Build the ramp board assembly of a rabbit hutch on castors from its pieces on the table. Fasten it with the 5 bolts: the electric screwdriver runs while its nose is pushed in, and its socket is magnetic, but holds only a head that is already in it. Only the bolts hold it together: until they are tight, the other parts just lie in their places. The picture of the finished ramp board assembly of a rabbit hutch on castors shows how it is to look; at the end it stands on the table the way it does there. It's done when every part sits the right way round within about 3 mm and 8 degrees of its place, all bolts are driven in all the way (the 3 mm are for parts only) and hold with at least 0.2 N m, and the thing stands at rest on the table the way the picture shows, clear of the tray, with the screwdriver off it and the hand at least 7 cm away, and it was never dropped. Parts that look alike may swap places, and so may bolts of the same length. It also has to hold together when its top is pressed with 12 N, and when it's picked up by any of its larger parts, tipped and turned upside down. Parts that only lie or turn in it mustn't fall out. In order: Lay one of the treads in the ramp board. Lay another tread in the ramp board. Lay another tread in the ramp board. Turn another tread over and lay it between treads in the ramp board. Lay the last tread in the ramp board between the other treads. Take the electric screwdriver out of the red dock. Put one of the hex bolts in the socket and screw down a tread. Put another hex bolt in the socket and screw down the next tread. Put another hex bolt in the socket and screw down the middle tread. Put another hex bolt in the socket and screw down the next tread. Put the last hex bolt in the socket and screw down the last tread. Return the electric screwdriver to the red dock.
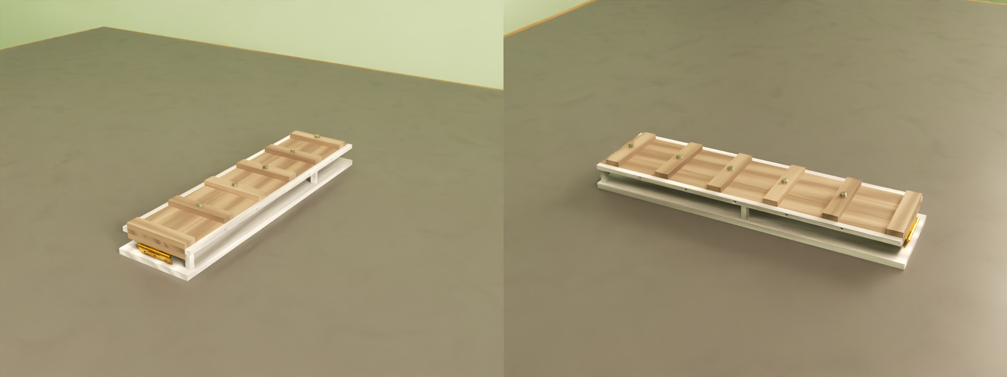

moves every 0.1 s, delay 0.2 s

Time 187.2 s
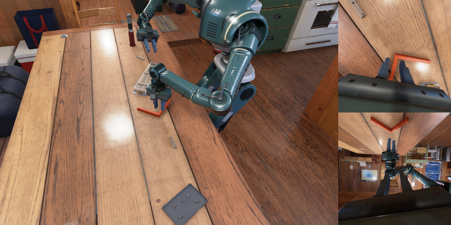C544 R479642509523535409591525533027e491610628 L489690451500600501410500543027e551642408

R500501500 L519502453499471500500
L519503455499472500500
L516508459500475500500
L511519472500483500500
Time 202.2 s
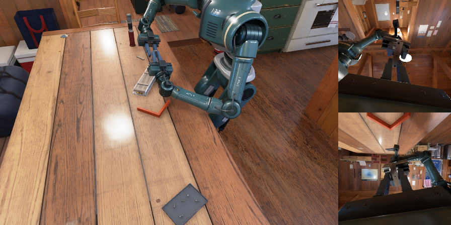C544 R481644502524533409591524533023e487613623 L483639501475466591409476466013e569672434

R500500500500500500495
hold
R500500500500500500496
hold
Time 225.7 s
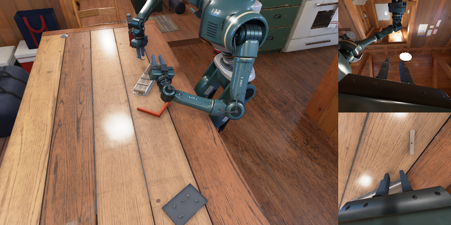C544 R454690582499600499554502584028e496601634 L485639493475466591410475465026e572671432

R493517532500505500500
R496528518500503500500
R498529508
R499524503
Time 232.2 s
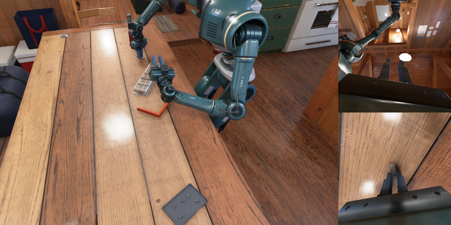C544 R450704602499600499563501578014e501607639 L485640491474468591409475466021e573670430

R512473476500494500500 L509516451482500495495
R518483466501492499500 L509517450482500495500
R522491461500490499500 L509517450482500495500e511472474
R522496459500489500500 L509517450482500495500
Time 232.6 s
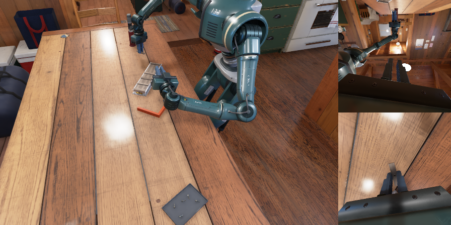C544 R453691597499600499559502580014e504603641 L489646473473492596408474472011e578659415

R522497458500490500500e484496486 L509517450482500495500
R523498458500490500500 L509517449481500495500
R522497459499489500500 L509517449482501495500
R522498460499490499500 L510517450482501494500
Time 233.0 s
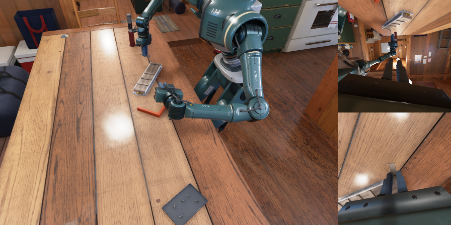C544 R462688579499600500547501589014e499602637 L493653450473520594406474479011e582647404

R520501461500491499500e478499475 L510517449481500494500
R515510471500493500500 L510516449481500495500e499484492
R509522484499496500500 L510516448482500495500
R504525495 L510516449482500495500
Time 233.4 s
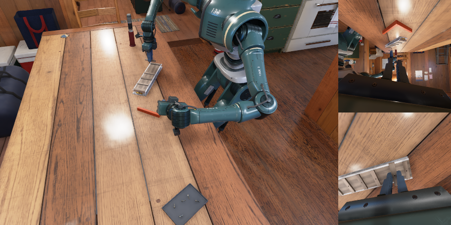C544 R471687562500600499533501594014e490602628 L497660428477547585404477486011e583636398

R500519499e495506493 L509516448481500495500
R500511500 L509516447481500495500e492490496
R500504500e499501498 L510516446482500495500
L510514446481500495500
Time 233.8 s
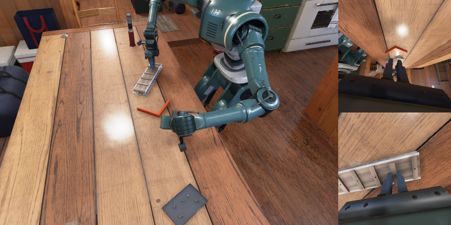C544 R474697558500600498529502596014e486606623 L502667405481570569402482492011e582631396

L510516447481500495500
L510514445481500495500
L510515446481500495500
L509514446481500495500
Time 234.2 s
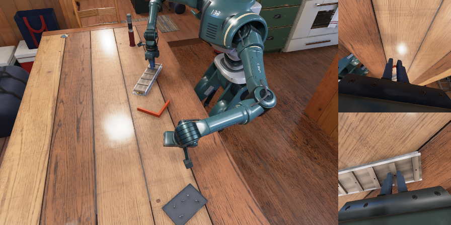C544 R474698558500600498529502596014e486606622 L507673381487587547401487496011e578628395

L509514446481500495500
L509514448482501495500
L508513451483501496500
L506510460485500497500
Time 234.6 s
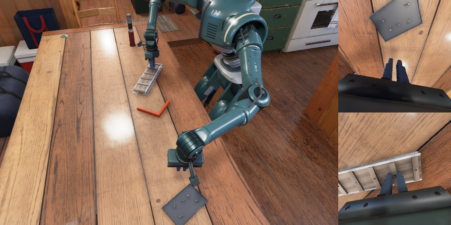C544 R474698558500600498529502596014e486606622 L512679357495597522400495498011e571626395

L504506473489500497500
L501503486
hold
L499501499499500500500
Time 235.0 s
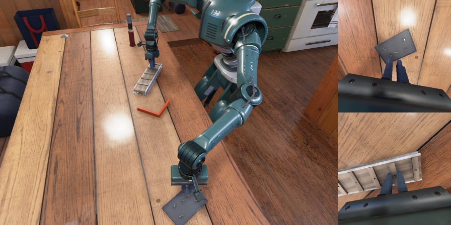C544 R474698558500600498529502596014e486606622 L516683340501600503400501499011e565625395

hold
hold
hold
hold
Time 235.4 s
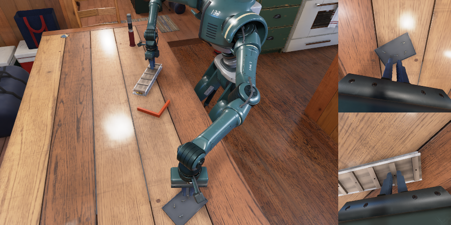C544 R474698558500600498529502596014e486606622 L516683339501600501400501499011e564624396

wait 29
R500501500
R500502500500499501500
R500503500
R500503500
R499503500
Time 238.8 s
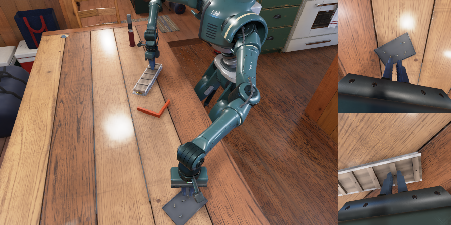C544 R474698558499600498529502596014e486606622 L515683339501600501400501499011e564625396

hold
hold
hold
hold
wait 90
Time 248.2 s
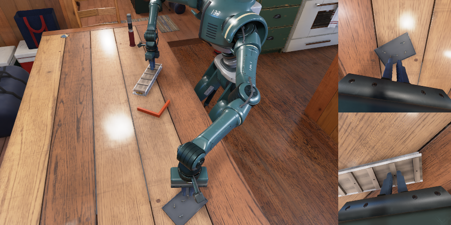C544 R474699558499600499529502596014e486607622 L516683339501600501400501499011e564625396

hold
hold
R500501500500500500515
R500501500500500500513
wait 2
R500498500
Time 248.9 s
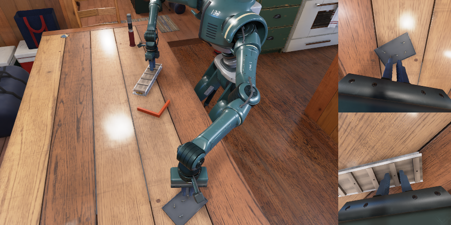C544 R474699558499600499529502596027e486607622 L515683339501600501400501499011e564625396

R500491500
R499482501500501500530
R496472508500504500500
R492466517500507500500
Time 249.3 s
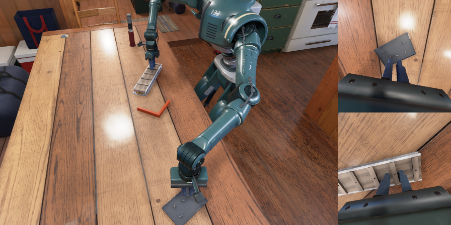C544 R474696558499600499529502596027e486606622 L515683339501600501400501499011e564625396

R487467528500512500500
R484471535500515499500
R481472539500517499500e526491526
R481472540501517500500 Le502500500
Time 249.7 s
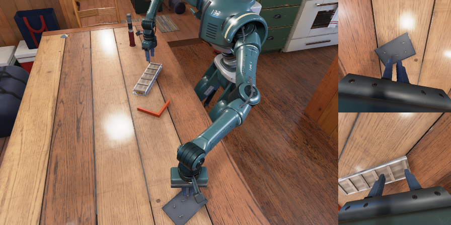C544 R470683567499600499542502591056e493601631 L516683339501600501400501499011e564624396

R482473540501517500500 Le503504499
R482473539501517500500 Le504508498
R481471539500517500500e521502514
R482471539500517500500 L500499500
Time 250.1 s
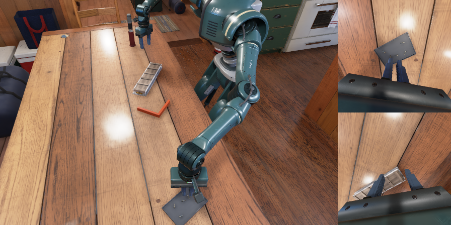C544 R462671584499600499563501577057e504598641 L515683339501600501400501499011e563623396

R481471539501517500500
R482474540501517499500
R481474539500516500500
R481473540500516500500
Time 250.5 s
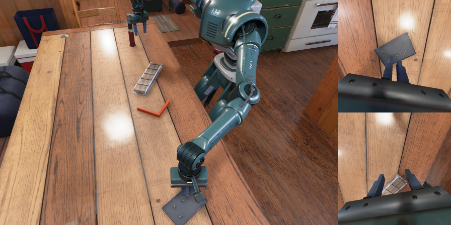C544 R453658601499600499581501559057e512599647 L515683339501600501400501499011e564624396

R482473540501516500500
R481476541501515500500
R480481542501512500500
R480485544501509500500
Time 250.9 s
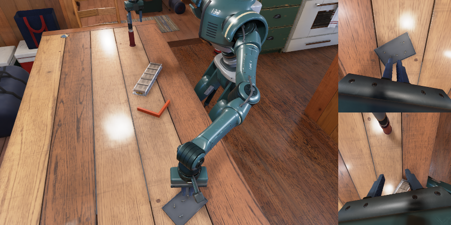C544 R446646619499600499593501537057e514598648 L515683339501600501400501499011e564624396

R479491545501506500500e490492492
R479497545
R480501543
R483509537
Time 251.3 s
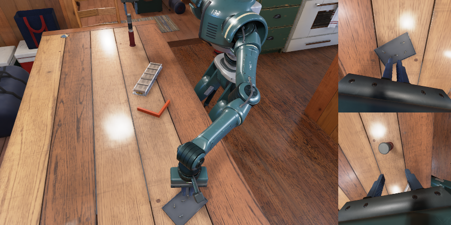C544 R437641638499600499597501526057e511596646 L516683339501600501400501499011e564624396

R489521524
R495530509
R498534502
R499533500
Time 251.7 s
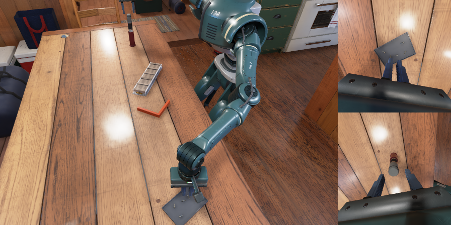C544 R431647651499600500597501526057e505595641 L515683339501600501400501499011e564625395

R499532500
R500528500
R500520500
R500513500
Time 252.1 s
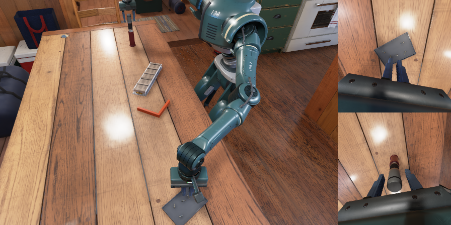C544 R430661651499600500597501526057e504599641 L515683339501600501400501499011e564625395

hold
hold
R500500500
hold
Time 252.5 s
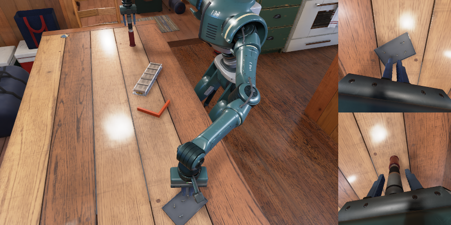C544 R430666651499600500597501526057e504601641 L515683339501600501400501499011e564625395

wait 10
R500500500500500500460
R500500500500500500460
R500500500500500500460
R500500500500500500460
R500500500500500500462
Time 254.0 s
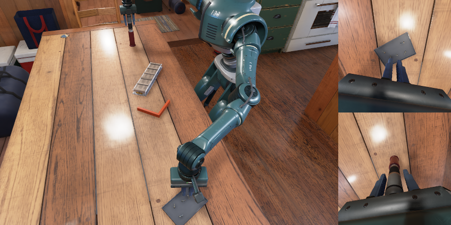C544 R430666651499600500597501526042e504601641 L515683339501600501400501499011e564625395

hold
hold
hold
hold
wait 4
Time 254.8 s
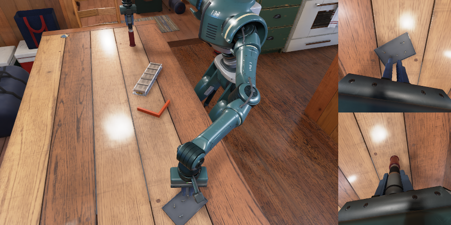C544 R430666651499600500597501526031e504601641 L515683339501600501400501499011e564625395

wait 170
R501499500 L500500500500501500500
R501493500 L500501501500505500500
R501484500 L499503501500510501500
R500472499 L500505502500517501500
R499463499e501487499 L501506503500523500500
R499460499 L501506504500527500500
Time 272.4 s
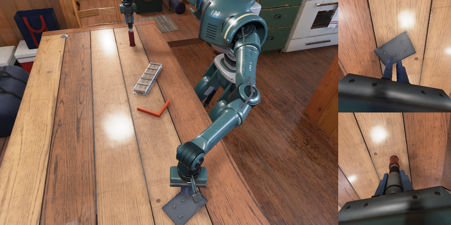C544 R431663651499600500597501526031e504600642 L515683339501600501400500507011e564625395

R500460499 L501506504500529500500
R501460498 L501507503500529500500
R502461496 L500508504500530500500
R509473484 L500508504500530501500
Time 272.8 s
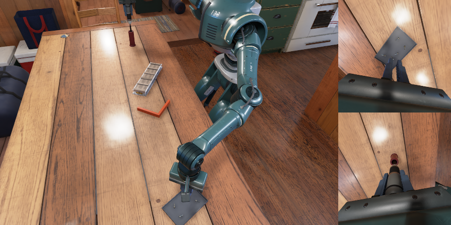C544 R430647651499600500597501526031e505595641 L515686341501600500410501544011e566626395

R518487470 L501508504500529501500
R525495461 L501514503500525500500
R526497457 L501522502500519500500
R526498456 L500528501500511500500
